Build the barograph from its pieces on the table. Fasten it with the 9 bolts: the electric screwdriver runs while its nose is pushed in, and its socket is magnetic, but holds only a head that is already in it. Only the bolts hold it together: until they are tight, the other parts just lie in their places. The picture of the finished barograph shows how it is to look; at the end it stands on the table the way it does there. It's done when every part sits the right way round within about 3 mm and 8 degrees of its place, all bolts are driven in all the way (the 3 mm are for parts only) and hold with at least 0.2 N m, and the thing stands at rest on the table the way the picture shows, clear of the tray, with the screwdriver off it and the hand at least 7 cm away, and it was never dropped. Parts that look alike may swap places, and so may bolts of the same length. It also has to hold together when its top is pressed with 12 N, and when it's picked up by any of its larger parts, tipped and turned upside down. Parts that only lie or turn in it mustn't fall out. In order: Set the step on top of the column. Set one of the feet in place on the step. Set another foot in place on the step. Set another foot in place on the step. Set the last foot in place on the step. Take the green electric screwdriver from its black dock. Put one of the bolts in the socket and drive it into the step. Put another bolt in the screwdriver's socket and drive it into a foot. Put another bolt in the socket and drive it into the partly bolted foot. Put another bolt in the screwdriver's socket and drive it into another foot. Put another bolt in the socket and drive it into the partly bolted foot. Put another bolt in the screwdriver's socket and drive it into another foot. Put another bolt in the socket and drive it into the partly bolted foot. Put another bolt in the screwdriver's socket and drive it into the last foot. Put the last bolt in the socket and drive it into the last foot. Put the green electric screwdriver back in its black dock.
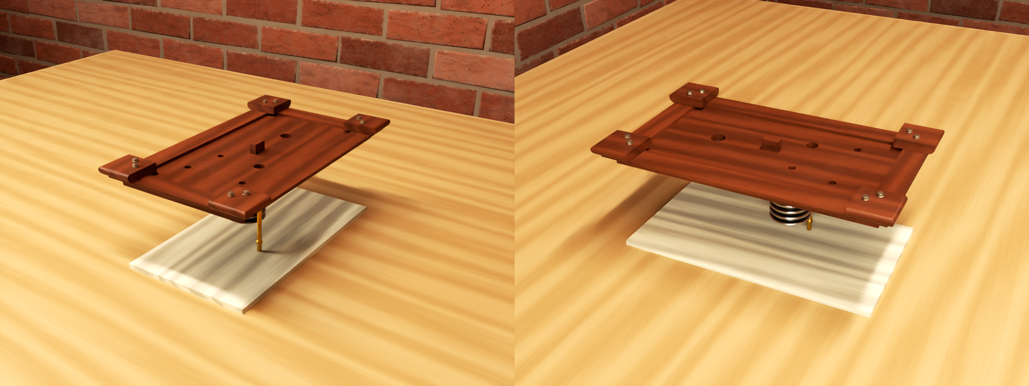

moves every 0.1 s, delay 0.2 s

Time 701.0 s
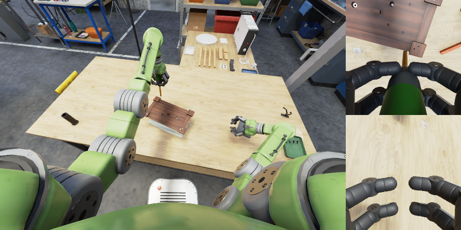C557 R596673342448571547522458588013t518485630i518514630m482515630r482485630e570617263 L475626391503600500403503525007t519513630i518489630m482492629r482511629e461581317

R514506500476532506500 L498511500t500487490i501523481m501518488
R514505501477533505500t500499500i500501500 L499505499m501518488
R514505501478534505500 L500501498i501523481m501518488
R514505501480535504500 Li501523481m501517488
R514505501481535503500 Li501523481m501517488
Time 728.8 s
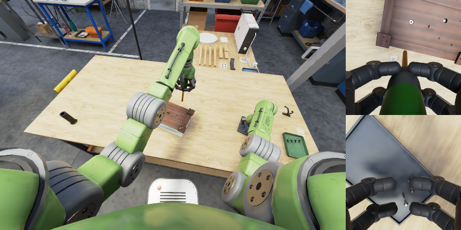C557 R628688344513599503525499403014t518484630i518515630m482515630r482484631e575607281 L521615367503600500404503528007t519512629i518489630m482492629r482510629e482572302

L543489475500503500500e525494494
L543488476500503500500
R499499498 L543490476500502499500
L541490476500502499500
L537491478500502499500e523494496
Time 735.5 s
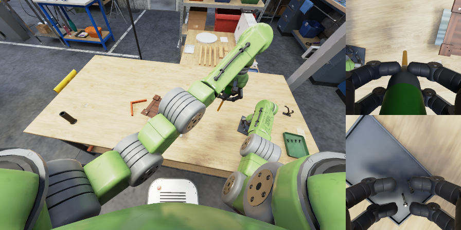C557 R627688344512599503528500404010t518486630i518513629m482512629r482487630e575606282 L560607346503600498406504535007t519512629i518489630m482492629r482510629e504564295

R499509499500496501500r500505498e504509503 Li499522482m499518488r499475475
R499506499500498501500t500498502i500503503m500504503r500497503 Li499522482m499518488r499475475
R498503499i500505503m500505503e502506502 Li499522482m499518488r499475475
Li499522482m499518488r499475475
Li499522482m499518488r499475475
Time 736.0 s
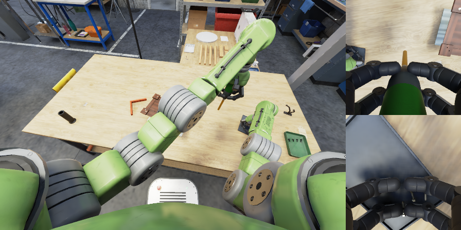C557 R628690344511599503533500406007t518488630i518511630m482511630r482489630e576607282 L560604346503600498406504535007t519512629i518489630m482492629r482510629e504561295

Rm500502501 Li499522482m499518488r499475475
Rt500506500i500495500m500496501r500504501 Li499522482m499518488r499475475
Rt500506500 Li499522482m499518488r499475475
Rt500505500r500504500 Li499522482m499518488r499475475
Rt500504500i500495500m500495500r500505500 Li499523482m499518488r499475475
Rt500499500i500499500m500499500r500501500 Li499523482m499518488r499475475
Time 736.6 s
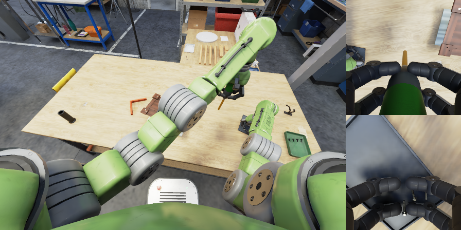C557 R628689345510599503533500406001t518492631i518509630m482509630r482492630e576607282 L560604346503600498406504535007t519512629i518489630m482492629r482510629e504561296

Rt500501498i500497498m500497498r500503498 Li499522482m499518488r499475475
Rt500502498i500496497m500496497r500504497 Li499522482m499518488r499475475
Li499522482m499518488r499475475
Rt500502499i500496498m500495498r500505498 Li499523482m499518488r499475475
R499498499t500503498i500495497m500494497r500506497 Li499523482m499518488r499475475
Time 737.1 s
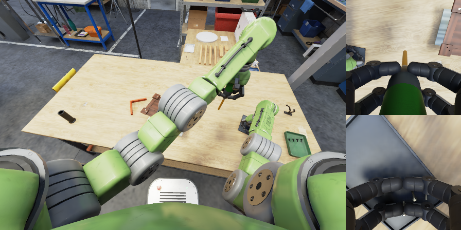C557 R627689344510599503533500406000t518493630i518506629m482507630r482493630e576607282 L560604346503600498406504535007t519512629i518489630m482492629r482510629e504561296

R499493499 Li499523482m499518488r499475475
R499488499i500495497e499501499 Li499522482m499518488r499475475
R499485499 Li499522482m499518488r499475475
R498486498 Li499523482m499518488r499475475
R499491499e501501501 Li499523482m499518488r499475475
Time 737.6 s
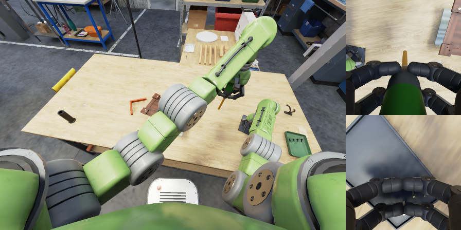C557 R627685344511599503533500406000t518494629i518506629m482507630r482493630e575607281 L560603346503600498406504535007t519512629i518489630m482492629r482510629e504560295

Li499523482m499518488r499475475
Li499523482m499518488r499475475
R499498499 Li499523482m499518488r499475475
Li499523482m499518488r499475475
Li499523482m499518488r499475475
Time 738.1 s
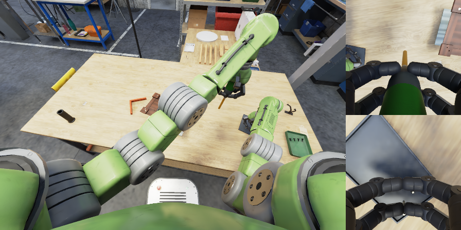C557 R627682344511599503533500406000t518494629i518506629m482507630r482493630e575606281 L560602346503600498406504535007t519512629i518489630m482492629r482510629e504559295

Li499523482m499518488r499475475
Li499523482m499518488r499475475
Li499523482m499518488r499475475
Li499523482m499518488r499475475
Li499523482m499518488r499475475
Li499523482m499518488r499475475
Li499523482m499518488r499475475
Li499523482m499518488r499475475
Li499523482m499518488r499475475
Li499523482m499518488r499475475
Li499523482m499518488r499475475
Li499523482m499518488r499475475
Li499523482m499518488r499475475
Li499523482m499518488r499475475
Li499523482m499518488r499475475
Li499523482m499518488r499475475
Li499523482m499518488r499475475
Li499523482m499518488r499475475
Li499523482m499518488r499475475
Li499523482m499518488r499475475
Li499523482m499518488r499475475
Li499523482m499518488r499475475
Li499523482m499518488r499475475
Li499523482m499518488r499475475
Li499523482m499518488r499475475
Li499523482m499518488r499475475
Li499523482m499518488r499475475
Li499523482m499518488r499475475
Li499523482m499518488r499475475
Li499523482m499518488r499475475
Li499523482m499518488r499475475
Li499523482m499518488r499475475
Li499523482m499518488r499475475
Lt500489492i499523482m499518488r499475475
Li499523482m499518488r499475475
Li499523482m499518488r499475475
Li499523482m499517488r499475476
